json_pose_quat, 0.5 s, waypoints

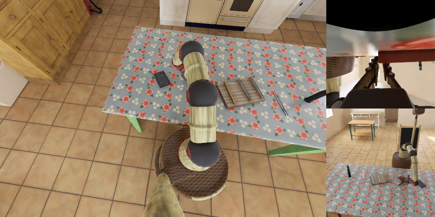R 452 -270 795, -88 -39 -28, 41 -91 0, 12. Base. Camera 36 170 1623, 38 -13 -92, -31 -95 0
{"arm": {"position": [0.452, -0.270, 0.795], "rotation": [0.125, 0.783, 0.168, -0.586], "gripper": 0.012}, "base": [0.000, 0.000, 0.000]}

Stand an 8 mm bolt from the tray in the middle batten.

{"arm": {"position": [0.453, -0.269, 0.793], "rotation": [0.125, 0.784, 0.168, -0.585]}}
